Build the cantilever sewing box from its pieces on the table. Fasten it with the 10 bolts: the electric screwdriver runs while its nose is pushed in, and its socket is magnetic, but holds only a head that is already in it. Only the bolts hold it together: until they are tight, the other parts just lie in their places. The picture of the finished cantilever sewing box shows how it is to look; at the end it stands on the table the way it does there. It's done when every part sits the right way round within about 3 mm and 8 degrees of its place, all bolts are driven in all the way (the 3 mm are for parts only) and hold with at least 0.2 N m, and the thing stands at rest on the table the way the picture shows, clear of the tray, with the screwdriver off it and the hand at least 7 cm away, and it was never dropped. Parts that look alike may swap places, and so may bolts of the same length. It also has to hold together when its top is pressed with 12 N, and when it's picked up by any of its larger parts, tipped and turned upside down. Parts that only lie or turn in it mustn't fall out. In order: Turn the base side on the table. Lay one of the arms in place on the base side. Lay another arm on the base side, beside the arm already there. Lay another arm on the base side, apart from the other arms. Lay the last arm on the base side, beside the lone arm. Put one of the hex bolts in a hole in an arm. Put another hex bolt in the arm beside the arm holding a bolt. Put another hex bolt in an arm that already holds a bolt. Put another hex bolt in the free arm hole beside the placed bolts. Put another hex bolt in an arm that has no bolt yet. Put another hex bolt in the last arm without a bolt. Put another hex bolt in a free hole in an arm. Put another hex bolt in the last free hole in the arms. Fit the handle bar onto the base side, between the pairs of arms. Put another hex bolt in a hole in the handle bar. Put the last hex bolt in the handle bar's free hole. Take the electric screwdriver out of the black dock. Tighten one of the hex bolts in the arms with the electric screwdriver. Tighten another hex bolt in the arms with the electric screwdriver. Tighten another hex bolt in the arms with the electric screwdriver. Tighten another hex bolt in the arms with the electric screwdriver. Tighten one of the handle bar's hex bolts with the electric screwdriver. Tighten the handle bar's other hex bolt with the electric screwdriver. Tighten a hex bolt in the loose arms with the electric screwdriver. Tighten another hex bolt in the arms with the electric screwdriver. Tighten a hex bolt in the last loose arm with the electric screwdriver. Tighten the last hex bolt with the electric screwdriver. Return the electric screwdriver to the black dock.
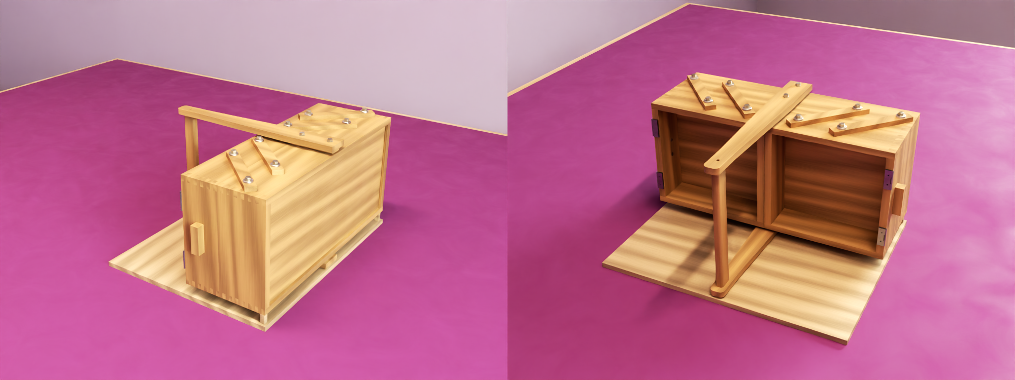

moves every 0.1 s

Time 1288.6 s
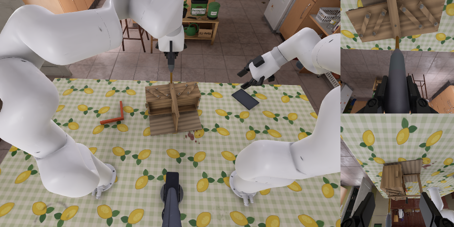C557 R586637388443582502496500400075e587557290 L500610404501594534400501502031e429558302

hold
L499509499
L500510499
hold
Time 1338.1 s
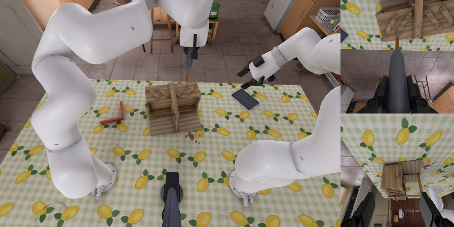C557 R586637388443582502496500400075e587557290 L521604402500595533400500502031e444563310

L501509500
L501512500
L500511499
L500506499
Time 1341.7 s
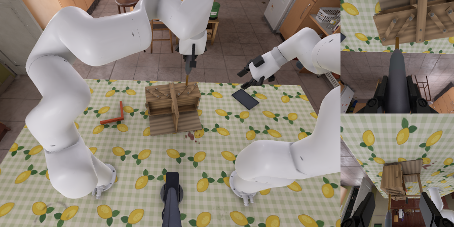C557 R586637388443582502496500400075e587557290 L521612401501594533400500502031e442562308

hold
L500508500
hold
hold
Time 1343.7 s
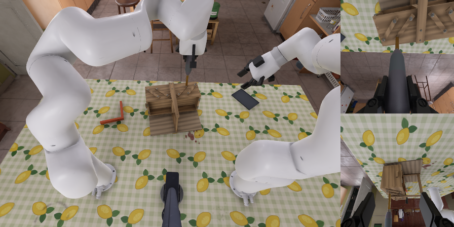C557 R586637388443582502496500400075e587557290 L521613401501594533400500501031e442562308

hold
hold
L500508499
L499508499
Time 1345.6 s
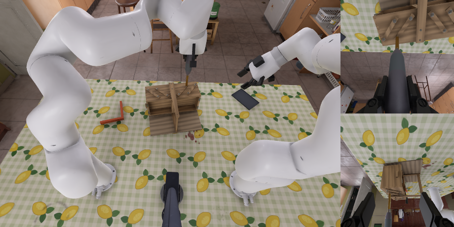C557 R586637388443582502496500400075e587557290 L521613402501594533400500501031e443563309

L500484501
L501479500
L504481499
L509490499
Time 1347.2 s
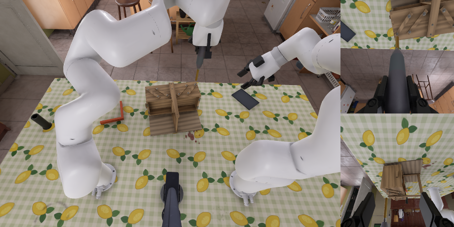C557 R586637388443582502496500400075e587557290 L534604403500595533400500502031e455571316

hold
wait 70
L500502500e501499496
L499506499
L500510499
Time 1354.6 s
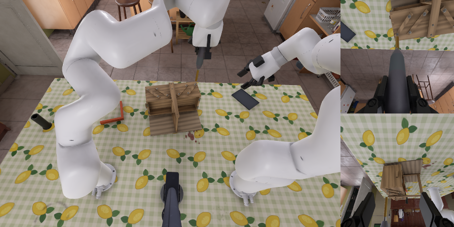C557 R586637388443582502496500400075e587557290 L534606403500595532400500502031e455570315

L499510500
L500508500
L500505500
L501503500
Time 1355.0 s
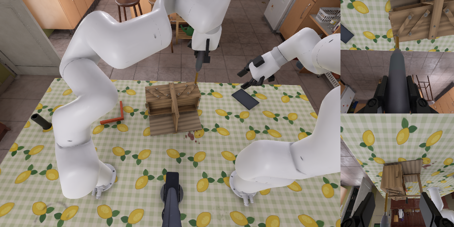C557 R586637388443582502496500400075e587557290 L533609403500595533400500502031e454569314

L500503500
L499503500
L499502499
L499504499
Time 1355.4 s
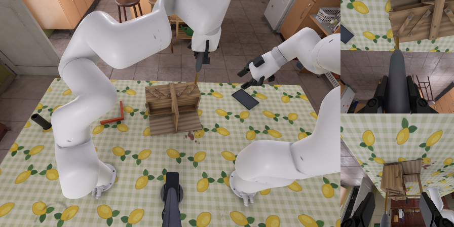C557 R586637388443582502496500400075e587557290 L533610403500595533400500502031e453569314

L500505499
L500506499
L500507499
L500508499
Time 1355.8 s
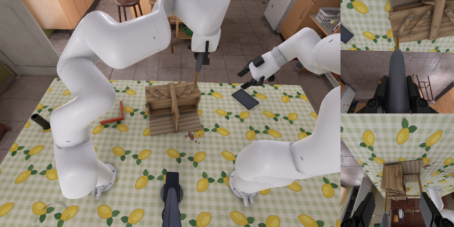C557 R586637388443582502496500400075e587557290 L533611403501594533400500502031e453569314

L500509499
L500510499
hold
hold
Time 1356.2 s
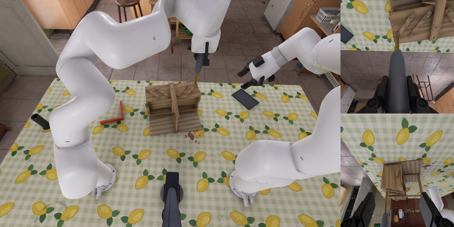C557 R586637388443582502496500400075e587557290 L533612403501594533400500502031e453568313

L500508499
hold
L499508499
hold
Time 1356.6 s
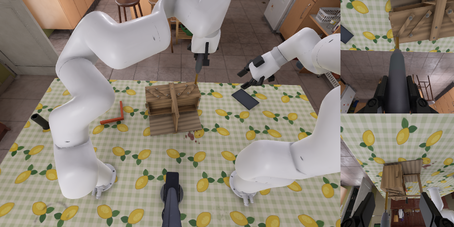C557 R586637388443582502496500400075e587557290 L533612403501594534400500502031e452568313

hold
hold
hold
L500508499
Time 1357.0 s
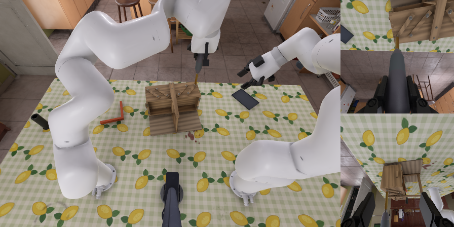C557 R586637388443582502496500400075e587557290 L533612403501594534400501502031e452568313

hold
hold
L500508500
hold
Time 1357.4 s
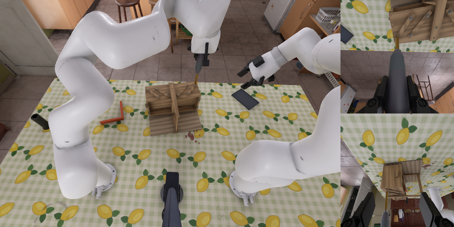C557 R586637388443582502496500400075e587557290 L533612403501594534400500502031e452568313

L500508500
L500508499
hold
hold
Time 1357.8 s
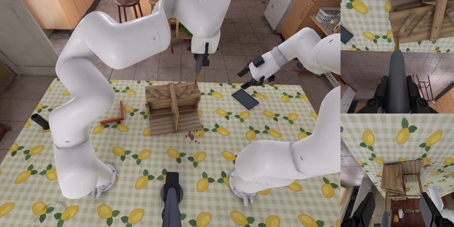C557 R586637388443582502496500400075e587557290 L533612403501594534400500502031e452568313

L499508499
hold
hold
L500508500
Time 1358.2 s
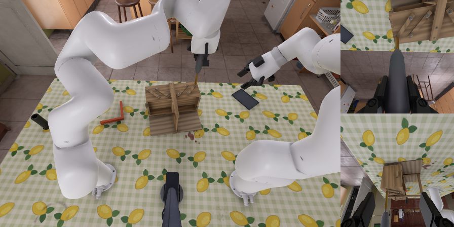C557 R586637388443582502496500400075e587557290 L533612403501594534400501502031e452568313

hold
hold
hold
hold
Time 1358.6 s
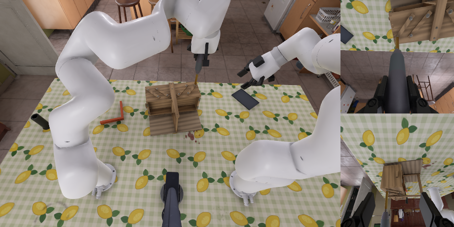C557 R586637388443582502496500400075e587557290 L533612403501594533400500502031e452568313

hold
L499508500
hold
hold
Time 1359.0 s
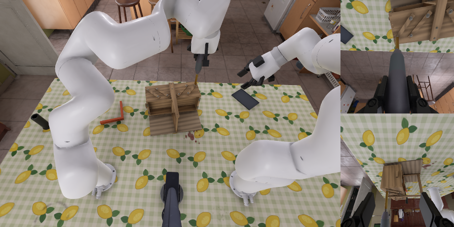C557 R586637388443582502496500400075e587557290 L533613403501594533400501502031e452568313

L500508499
hold
hold
L499508500
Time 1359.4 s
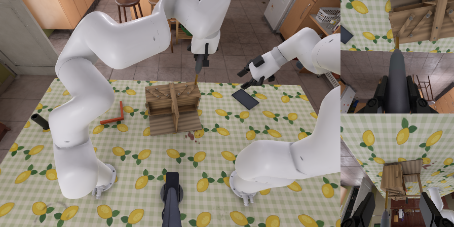C557 R586637388443582502496500400075e587557290 L533613403501594534400500502031e452568313

hold
L499508499
L499509499
hold
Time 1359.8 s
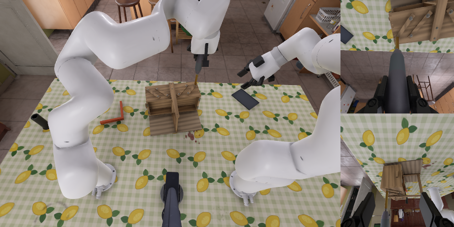C557 R586637388443582502496500400075e587557290 L533613403501594534400501502031e452568313

hold
hold
hold
hold
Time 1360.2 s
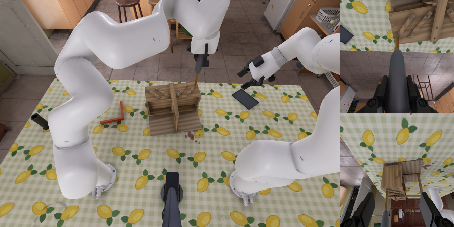C557 R586637388443582502496500400075e587557290 L533613403501594534400501502031e452568313

hold
L499508500
hold
hold
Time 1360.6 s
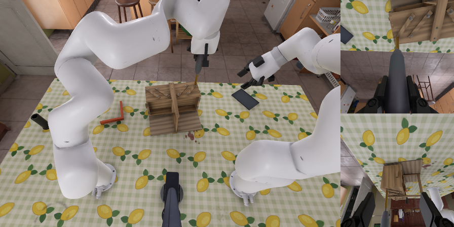C557 R586637388443582502496500400075e587557290 L533613403501594533400501502031e452568313

L500508499
hold
hold
hold
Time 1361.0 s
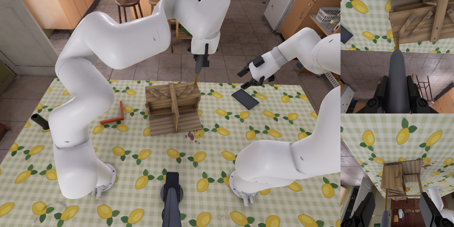C557 R586637388443582502496500400075e587557290 L533613403501594534400501501031e452568313

hold
hold
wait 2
L500504500
L500498501
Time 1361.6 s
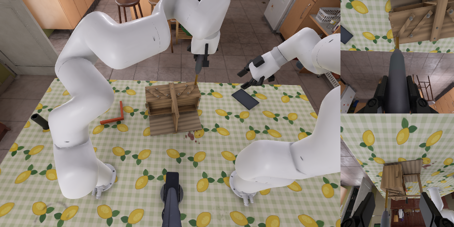C557 R586637388443582502496500400075e587557290 L533613403501594534400501502031e452568313

L501493501
L500488501
L500485501
L500488501
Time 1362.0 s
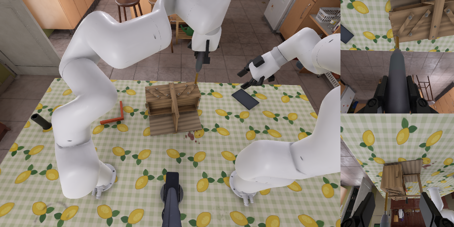C557 R586637388443582502496500400075e587557290 L534609403501594533400500502031e454569314

hold
L501501499
hold
hold
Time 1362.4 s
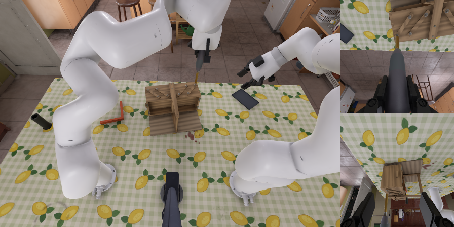C557 R586637388443582502496500400075e587557290 L534608403500595533400500502031e454570315

hold
hold
hold
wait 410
L499497500
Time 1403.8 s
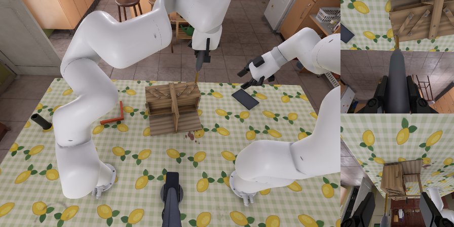C557 R586637388443582502496500400075e587557290 L534609403500595533400500502031e454570315

L498495500
L491490498500496500500
L483484495500491500500
L470482493500482500500
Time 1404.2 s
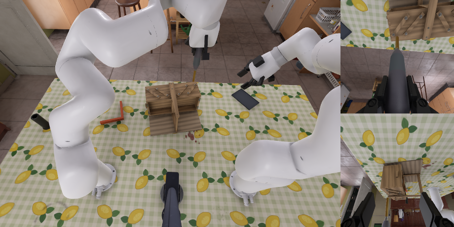C557 R586637388443582502496500400075e587557290 L530605403498595533400500495031e452568314

L458485491500472500500
L449489491500464500500
L447490490500461500500
L447494488499460501500
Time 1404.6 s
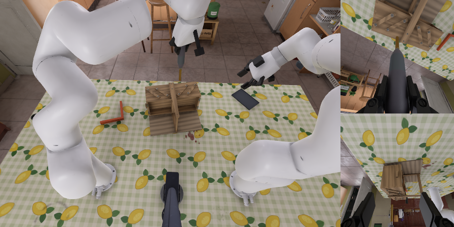C557 R586637388443582502496500400075e587557290 L511600399485595529413501451031e445564309

L447497488499460501500
L445498487500459501500
L444496486500458500500
L445498488500459500500
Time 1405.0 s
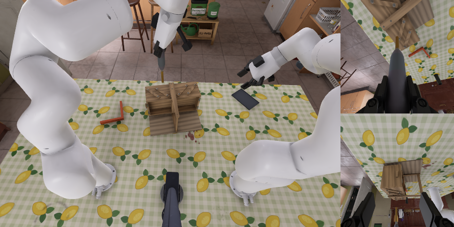C557 R586637388443582502496500400075e587557290 L486599393471595514461501408031e438560306

L445501490499459500500
L447501490499459500500
L450500490499459500500
L450499489499459500500
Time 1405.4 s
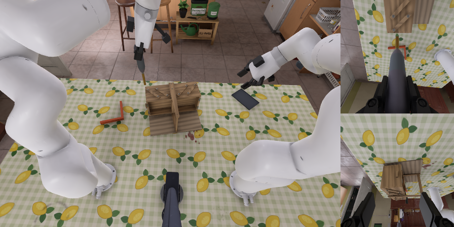C557 R586637388443582502496500400075e587557290 L466599389468595497513501401031e431559305

L449499487499460500500
L448498486500459500500
L450499486500460500500
L451500487499460500500
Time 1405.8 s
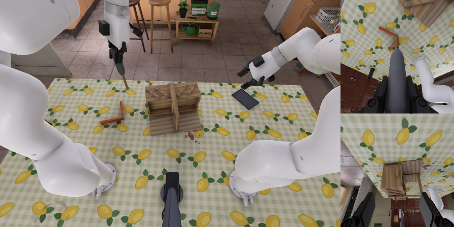C557 R586637388443582502496500400075e587557290 L442599383477595478571501430031e423557302

L452501488499460500500
L453502490500460500500
L450502491500460500500e479500490
L449503492500460500500
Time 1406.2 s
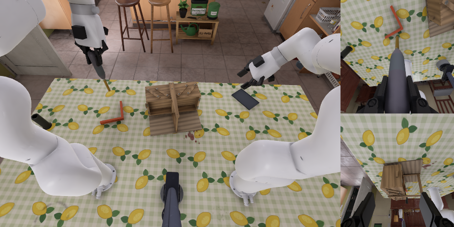C557 R586637388443582502496500400075e587557290 L424600379491595470597501474031e415557298

L450505492500460500500
L449505492500459500500
L448504493500459499500
L448504493500459500500
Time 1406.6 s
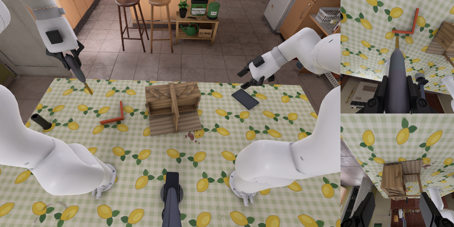C557 R586637388443582502496500400075e587557290 L401603376513595470592500539031e409557294

L449503492500460500500
L448501491501460500500
L450501491501460500500
L448502491500459500500e494501492
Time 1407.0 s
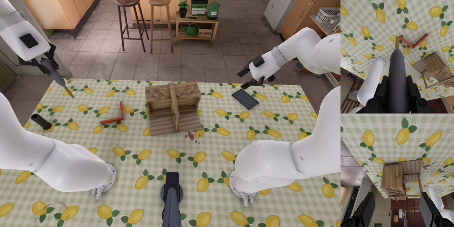C557 R586637388443582502496500400075e587557290 L382604373525595481561500580031e406557290

L448502491500460500500
L445503490500459500500
L446502490500460501500
L446503490500460501500
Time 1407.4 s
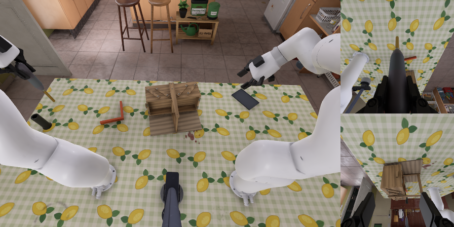C557 R586637388443582502496500400075e587557290 L357605368532595500499501600031e406557290

L448505490501460500500
L449507490500460500500
L451508491500461500500
L453511493500461501500
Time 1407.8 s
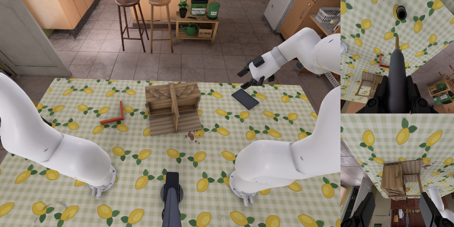C557 R586637388443582502496500400075e587557290 L336608364527595518444500583031e407557296

L457517492500462501500
L468522495500469501500
L479526497500478501500
L489521499500487501500
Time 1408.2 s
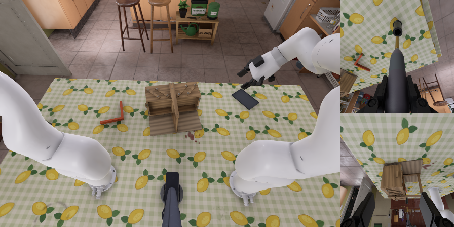C557 R586637388443582502496500400075e587557290 L323618362517595527416500554031e407557296

L497514500500494500500
L500504501
L501502500
hold
hold
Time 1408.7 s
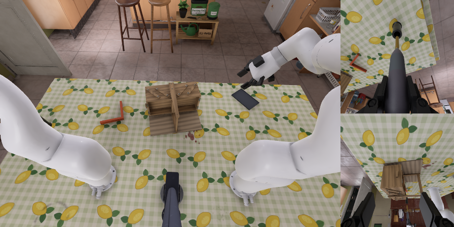C557 R586637388443582502496500400075e587557290 L323620362517595527414500552031e407557294

hold
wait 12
L500501499
L500503498
L500506498
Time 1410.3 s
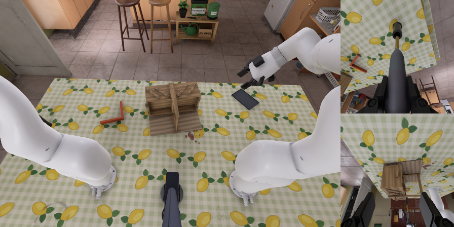C557 R586637388443582502496500400075e587557290 L323621361517595527414500552031e407557294

L501507500
L501509501
L500510501
L500514499
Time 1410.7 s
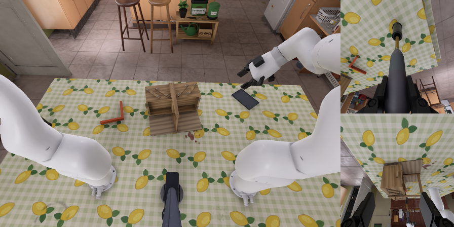C557 R586637388443582502496500400075e587557290 L323625362517595527415500552031e407557294

L500520499500499500500
L500526500
L501532501
L500534499
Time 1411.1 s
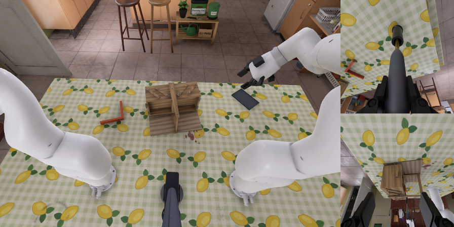C557 R586637388443582502496500400075e587557290 L323638362517595527414500551031e407557298

L499534499e504503526
L499529499
L500522500
L499516499
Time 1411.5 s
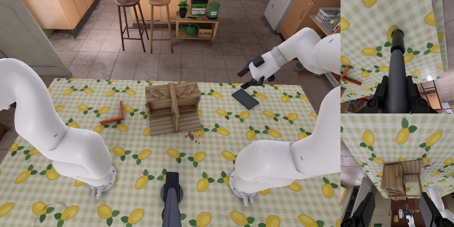C557 R586637388443582502496500400075e587557290 L323649361517595528414500551031e408559307

L500510499
L500506499
L501503499
hold
